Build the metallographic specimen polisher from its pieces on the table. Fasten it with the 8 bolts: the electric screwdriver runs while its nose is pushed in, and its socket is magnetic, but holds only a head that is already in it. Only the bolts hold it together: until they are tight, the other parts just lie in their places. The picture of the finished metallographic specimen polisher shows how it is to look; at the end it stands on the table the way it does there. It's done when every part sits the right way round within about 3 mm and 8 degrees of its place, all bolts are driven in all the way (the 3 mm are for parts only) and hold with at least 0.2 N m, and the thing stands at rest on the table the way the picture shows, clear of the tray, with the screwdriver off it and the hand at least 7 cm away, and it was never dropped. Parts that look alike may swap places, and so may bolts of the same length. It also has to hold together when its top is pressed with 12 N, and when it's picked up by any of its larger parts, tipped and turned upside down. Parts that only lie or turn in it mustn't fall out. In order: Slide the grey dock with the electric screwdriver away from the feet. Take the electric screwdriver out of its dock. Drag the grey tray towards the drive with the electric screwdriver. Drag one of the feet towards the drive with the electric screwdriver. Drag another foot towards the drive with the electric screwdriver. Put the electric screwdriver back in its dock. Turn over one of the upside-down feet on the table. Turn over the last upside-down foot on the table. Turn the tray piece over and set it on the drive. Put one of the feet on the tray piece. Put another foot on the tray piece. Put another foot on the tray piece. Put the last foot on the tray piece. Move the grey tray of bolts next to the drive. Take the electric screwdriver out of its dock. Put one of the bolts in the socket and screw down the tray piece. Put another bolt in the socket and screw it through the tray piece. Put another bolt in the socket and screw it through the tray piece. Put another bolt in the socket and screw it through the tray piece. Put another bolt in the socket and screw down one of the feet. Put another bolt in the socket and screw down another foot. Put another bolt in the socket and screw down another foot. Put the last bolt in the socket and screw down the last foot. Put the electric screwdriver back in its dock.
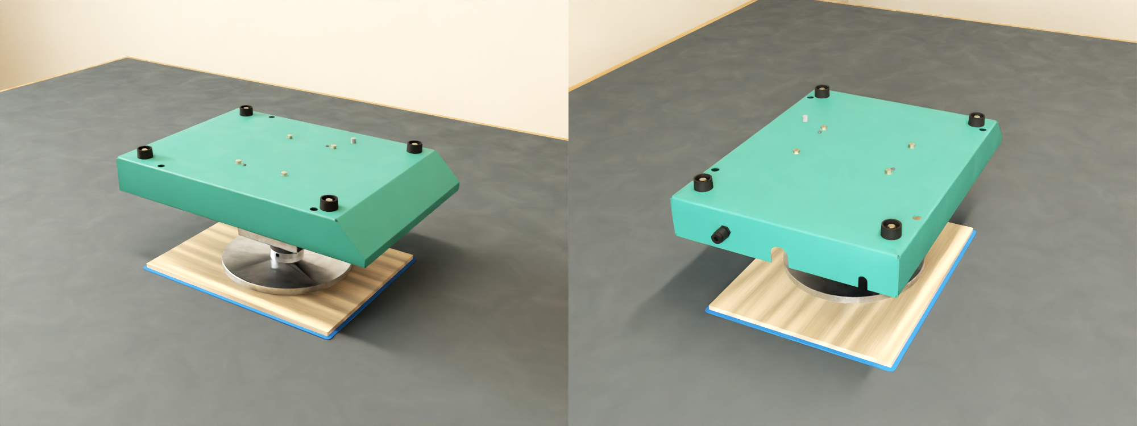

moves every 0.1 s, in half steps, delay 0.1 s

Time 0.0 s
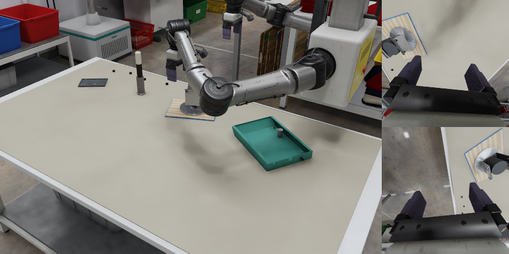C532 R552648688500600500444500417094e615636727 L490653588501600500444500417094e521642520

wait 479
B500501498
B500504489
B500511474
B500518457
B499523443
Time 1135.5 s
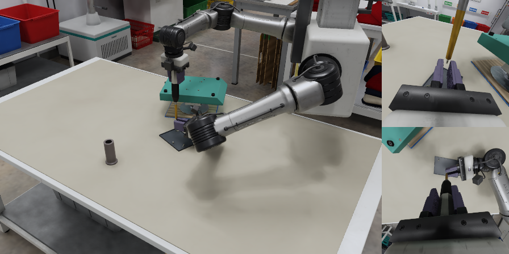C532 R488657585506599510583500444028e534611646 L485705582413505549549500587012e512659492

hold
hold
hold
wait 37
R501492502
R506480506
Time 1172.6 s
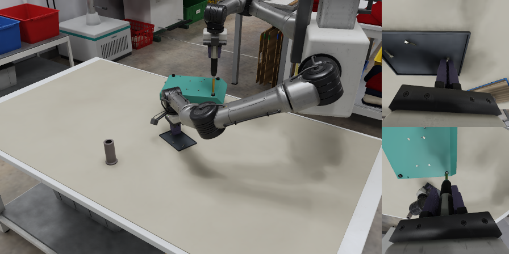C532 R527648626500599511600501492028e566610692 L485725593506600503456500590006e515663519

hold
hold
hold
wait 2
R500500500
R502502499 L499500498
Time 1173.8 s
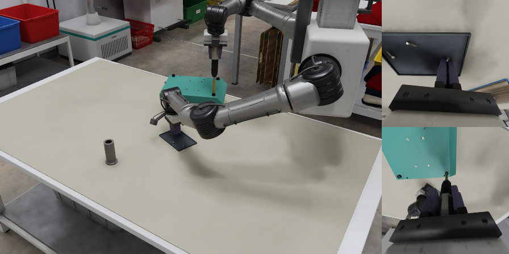C532 R527649625500599512600500493028e566610691 L485725593506600502457501590002e515663519

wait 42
R497500499
hold
R497502499
R500502500
R500504500
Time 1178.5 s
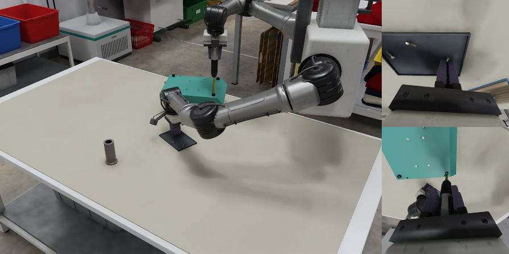C532 R527650625501599512600500492028e565610691 L485725593506600502457501590002e515663519

R500506500
R498510501
R500512500
hold
hold
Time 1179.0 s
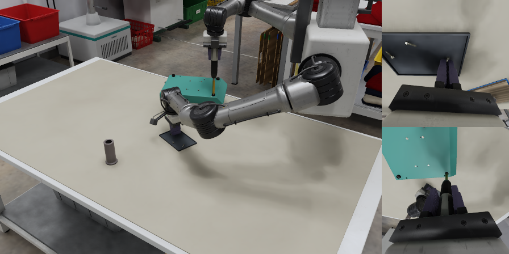C532 R527651625501599511600500492028e565611691 L484725593506600502457501590002e515663519

hold
hold
hold
hold
hold
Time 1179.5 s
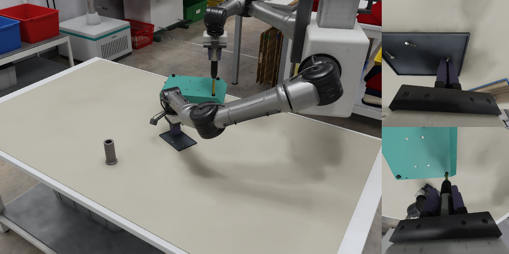C532 R527651625501599512600500493028e565611691 L484725593506600502457501590002e515663519

hold
hold
hold
hold
hold
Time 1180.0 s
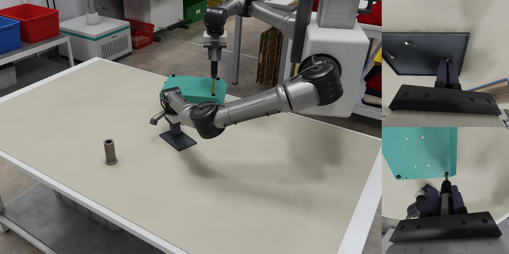C532 R527651625501599512600500493028e565611691 L484725593506600502457501590002e515663519

hold
hold
hold
hold
hold
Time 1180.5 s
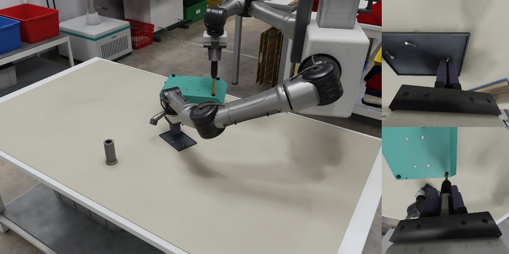C532 R527651625501599512600500493028e565611691 L484725593506600502457501590002e515663519

hold
hold
hold
hold
hold
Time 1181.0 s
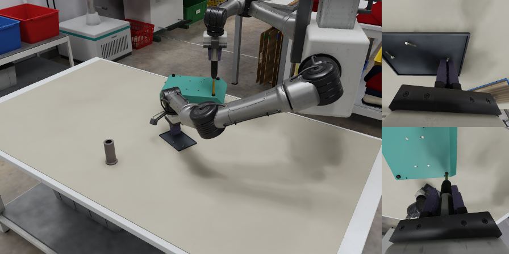C532 R527651625501599512600500493028e565611691 L484725593506600502457501590002e515663519

hold
hold
hold
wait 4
R500506500 L502498499
R500508500 L502486499
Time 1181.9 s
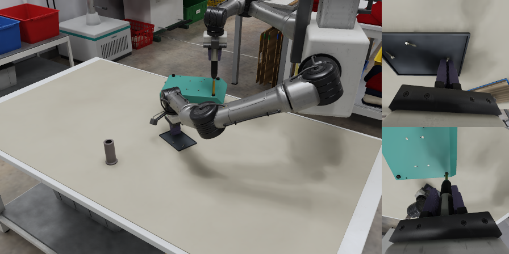C532 R527651625501599512600500493028e565611691 L484725593506600502457501590002e515663519

L502472499
R500508500 L499458498
L502448495500502500500
R500508500 L507446485498516511500
R500508500 L514452474497532528500
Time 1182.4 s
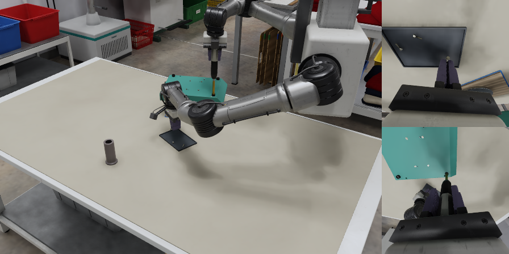C532 R527651625501599511600500493028e565611691 L485716593506600502457500590002e513660517

L515468469496542550500
L512482473498544566500
R502508499 L506490481503542575500
L501490485506542578500
L497490484509540581500
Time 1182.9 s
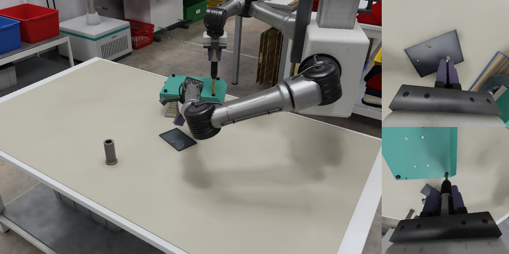C532 R527652625501599511600500493028e565611691 L487709587460592506493491599002e510654503

L495490485511538581500
L496492489512536578500
L495492493513534574500
R500508500 L494494494512530564500
R500510500 L494494494508524552500e507514483
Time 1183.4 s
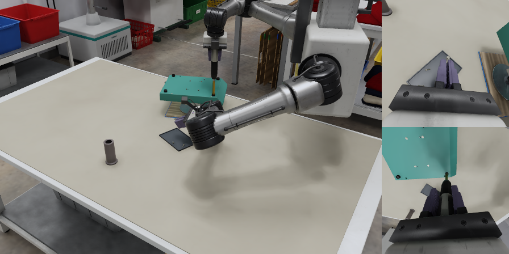C532 R527652625500599512600500493028e565612691 L487706583417543535535492593002e511657492

L494496496507516538500
L497496499504510524500
R500508500 L499498498502504512500
hold
hold
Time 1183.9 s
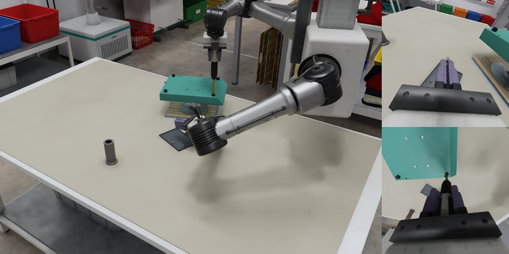C532 R527652625501599511600500493028e565612691 L486705582413515548548500587002e513660489

hold
R502508499
hold
L500500500
hold
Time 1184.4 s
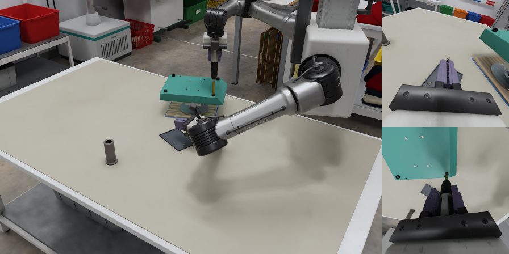C532 R527652625500599512600500493028e565612691 L485705582413514548548500588002e513660489

hold
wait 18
R500504500
R500498500
R500490500
R501484497
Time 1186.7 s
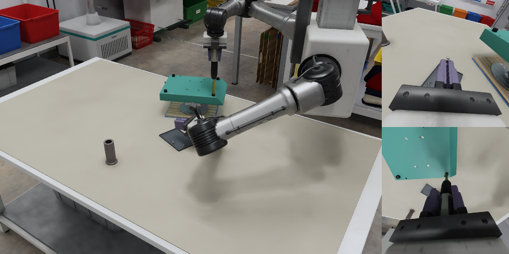C532 R527651625501599511600500493028e565612691 L485705582413514548548500588002e513660489

R498470494
R488452489498504501500
R472454474498510501500
R449480446500520500500e446476447
R431502424502526499500
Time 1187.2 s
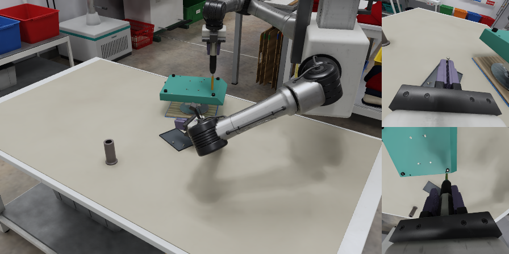C532 R525643622501599511599500489028e563608688 L485705582413514548548500588002e513660489

R423510419500528500500
R419512420500530500500
R418512423500530500500
R419512425498530501500
R418512423499530503500e451500407
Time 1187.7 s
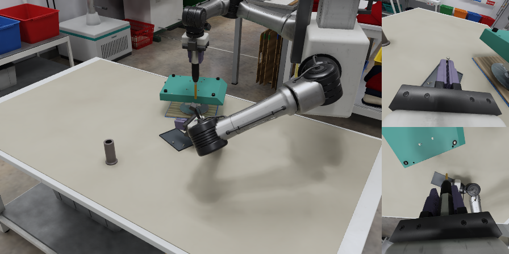C532 R505645602505599511593499464028e544606667 L485705582413514548548500588002e513660489

R423512430501526502500
R437516441501522502500
R456524460499516503500
R481530481
R495526498
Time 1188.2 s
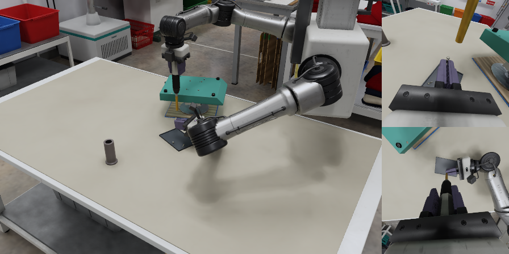C532 R488650585507599510583500445028e534608646 L485705582413514548548500588002e513660489

R501516504
hold
hold
hold
hold
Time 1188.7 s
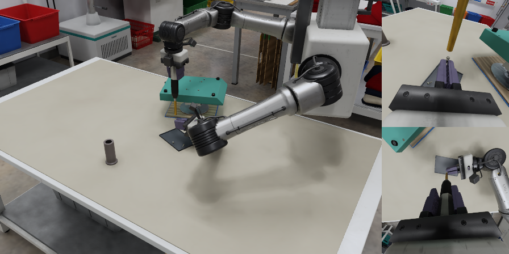C532 R487654585506599510583500444028e534610646 L485705582413514548548500588002e513660489

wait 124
R500502500
R501510502
R501516502
R499516503
R500512500 L500498500
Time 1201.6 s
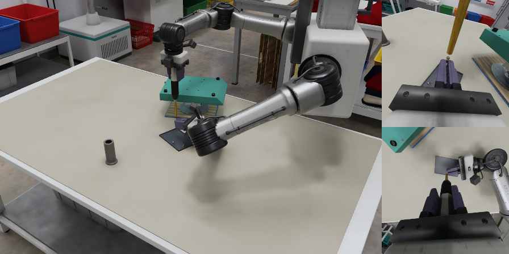C532 R487656585506599510583500444028e534612646 L485705582413514548548500588002e513660489

R502508499
R502506499
R500508500
R500508500
R500506500 L498498501
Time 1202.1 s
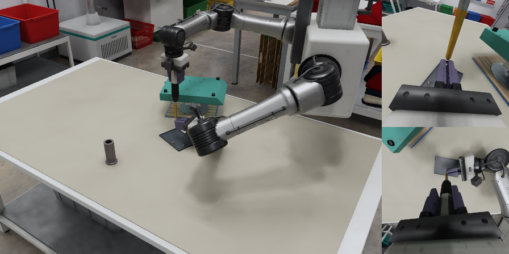C532 R488658585506599509583500444028e534613646 L486705582413515548548500588002e513660489

R500506500 L498498501501500502500
R501508502 L498496501504500505500
R501510502 L498494501505500509500
R501510502 L498496501505500509500
R500510500 L498496501505500509500
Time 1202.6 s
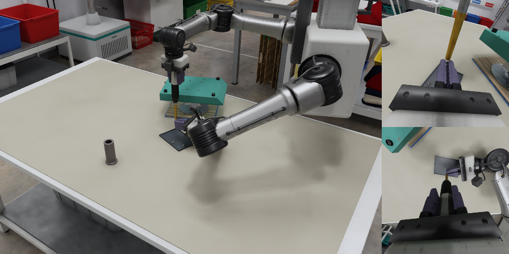C532 R488659585506599509583500444028e534614647 L485705582413512548548500588002e513661489

R500510500 L498496501505500507500
R501510502 L498496501505500507500
R501510502501502497500
hold
R500508500
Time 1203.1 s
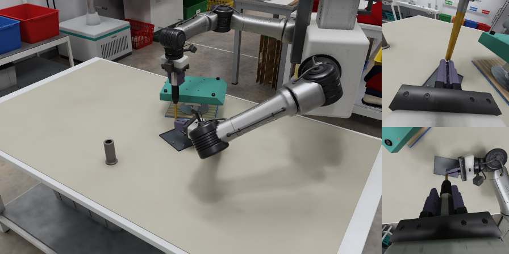C532 R488660585506599508583500444027e534614647 L485706582413506548548500587002e514663490

hold
R504508499
R504508501e501496502
R503508503
R501506504
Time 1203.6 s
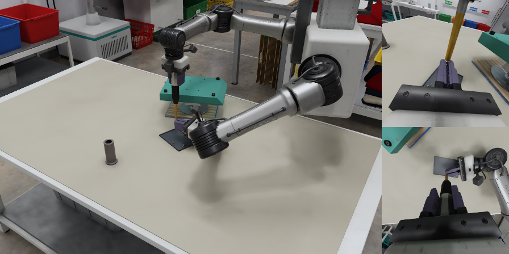C532 R488660585506599509583500444028e534614647 L485706582413506548548500587002e514662490

R501504502
R500500500
R500500500
R498502501
hold
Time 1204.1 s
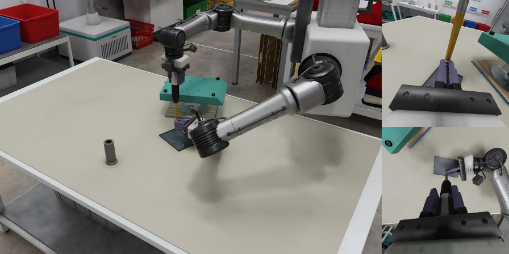C532 R488659585506599509583500444028e534613647 L485705582413506548548500587002e514662490

hold
hold
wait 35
R501502502
R501496502
R500492500
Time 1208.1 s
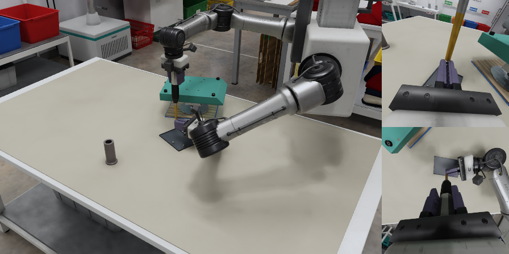C532 R488659585506599509583500444028e534613646 L485705582413505548548500587002e514662490

R500488500
R502482499
R503474497500500500500
R503476497
R501484497
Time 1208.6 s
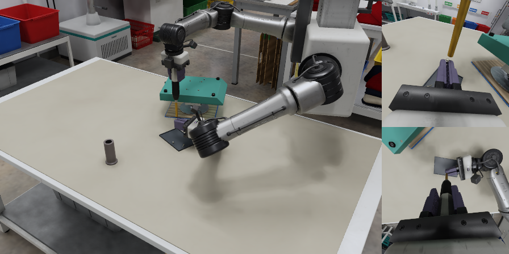C532 R488655585507599509583500444028e534611646 L485705582413505548548500588002e514662490

hold
hold
hold
hold
hold
hold
L500500500
hold
hold
hold
hold
hold
hold
hold
hold
hold
hold
hold
hold
hold
L500500500
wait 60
R498500501
R496508501
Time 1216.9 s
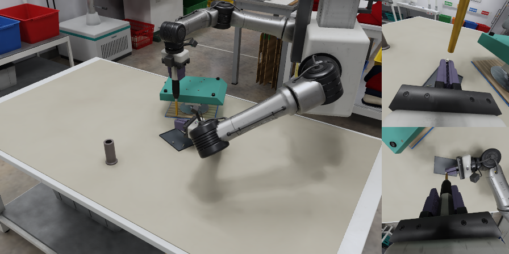C532 R488654585507599509583500444028e534610646 L485705582413505548548500588002e514662490

R495518504
R495520504
R495516504
R497508503
R499506503
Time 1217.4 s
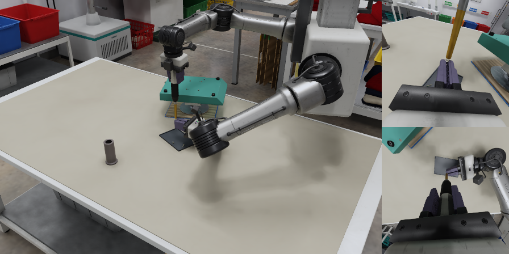C532 R487658585507599509583500444028e533613646 L485705582413505548548500588002e514662490

R501506502
R501508502
R501508502
R501510502
R501510502 L500494500
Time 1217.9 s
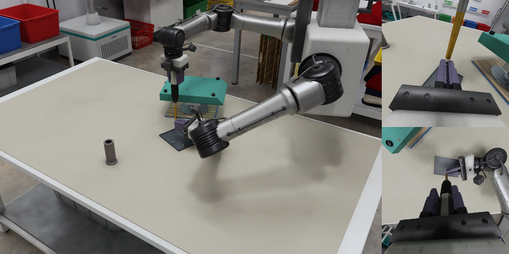C532 R487659586506599508583500444028e534614647 L485706582413506548548500587002e514662490

R503512501
R501510502
hold
R500508500
R499508498
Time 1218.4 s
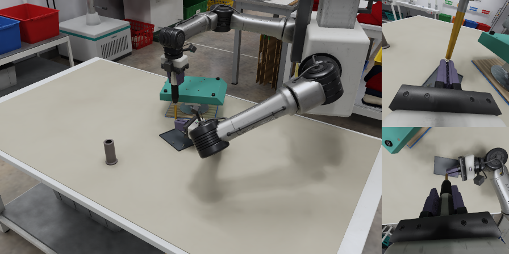C532 R487660586506599508583499444028e534614647 L485706582413506548548500587002e514662490

R501508497
R502508499
R503508503
R502508506
R499506504
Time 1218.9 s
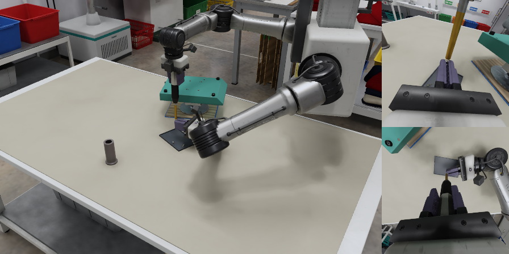C532 R488660586506599508583500444028e534614647 L485705582413506548548500587002e514662490

R498502501
R497502499
R499502498
hold
hold
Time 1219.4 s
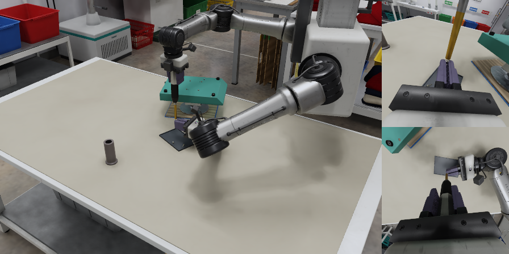C532 R487659585506599509583500444028e533614647 L485705582413506548548500588002e514662490

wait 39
L500498500500500500510
R498504501
hold
hold
R500502500
hold
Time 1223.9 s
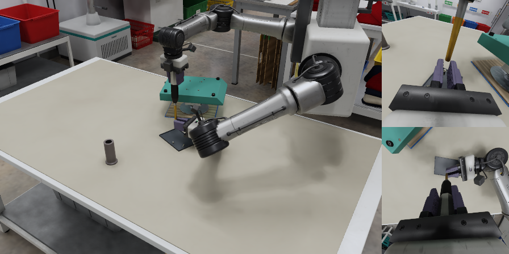C532 R487659586507599509583500443028e533614646 L485705582413506548548500588012e514662490

hold
hold
hold
hold
R500494500
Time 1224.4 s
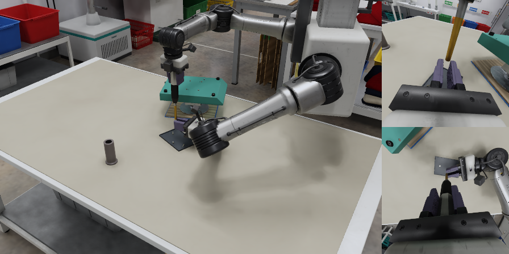C532 R487659586507599509583500444028e533614646 L485705582413506548548500588012e514662490

R500484500
R500474500e502480499 L498500501
R501472502
R500476500
R500486500
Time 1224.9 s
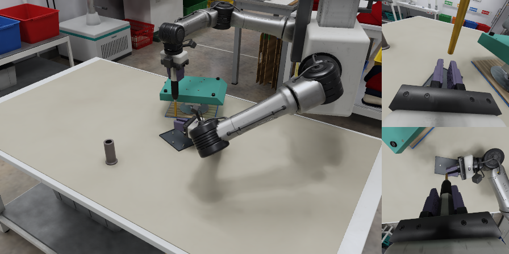C532 R487655586506599509583500444028e534611646 L485705582413506548548500588012e514662490

hold
hold
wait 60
L500500500500500500514
R503496509 L500500500498498494500
R506492523500498500500 L501498502497494486540
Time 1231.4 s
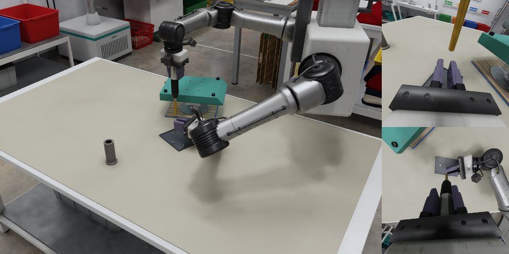C532 R487654586507599509583500444028e534610646 L485705582413506548548500588012e514662490

R512484547500496500500 L501496502496486472540
R519478567502496499500 L503496501496480459540
R526474586502496499500e536484574 L504494499494474445540e486478509
R530472598 L505494496493468431540
R531470601 L503490497492462422540
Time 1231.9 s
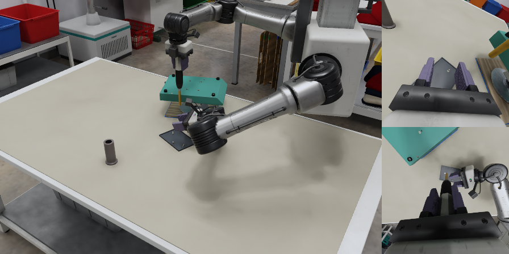C532 R492649602506599510584500446028e539608658 L486704582414539532531489595051e513659491

R532468597 L503488497491460420538
R530470591500502500500e553486568 L503486497493458420500
R526472582498504501500 L501484497495456419500
R519480566500504500500 L497486499496452423500
R511486545500504500500 L494486500497450429500
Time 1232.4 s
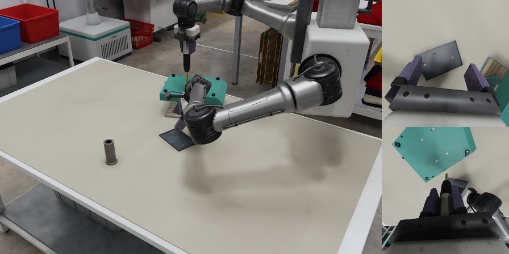C532 R500642626506599509583500445028e553606678 L487700581456590503483489598093e510654497

R506494523 L491488499498452446500
L487490498499452466500
L489496498497462486500
L490500497497474499500
L493500498499486504500
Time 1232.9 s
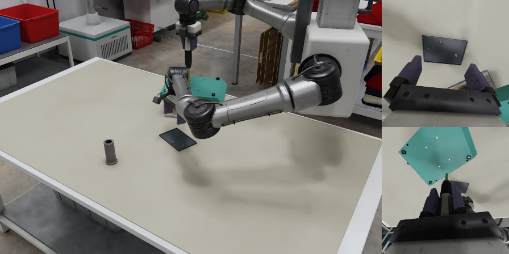C532 R501641630506599510583500444028e556606682 L484698581491599492445502583093e509654506

hold
hold
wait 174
L498502501500502500465
L498506505499510498500
L496514512498522494460
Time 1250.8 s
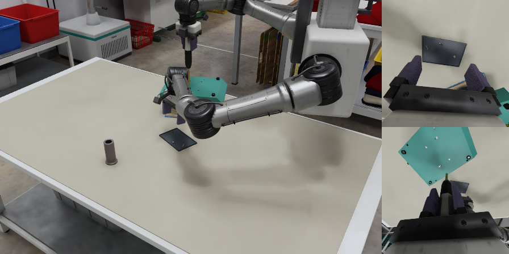C532 R501641630506599510583500444028e556606682 L483698581489599492442500581093e510654506

L490522520497540491460
L486528528496556489460
L482536534497572484460
L479544537498584482460
L477546538502588482460
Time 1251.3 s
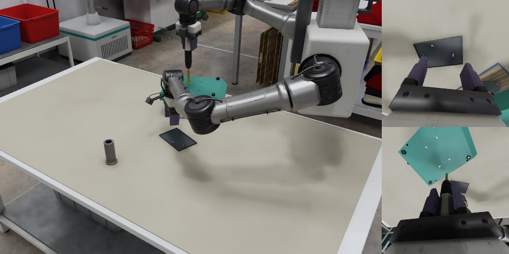C532 R501641630506599510583500444028e556606682 L480705587495600492480507598067e510654514

L479546537505586483460
L481540532504574488460
L486534526506558492460
L490534514504538494500
L495536504503522497500
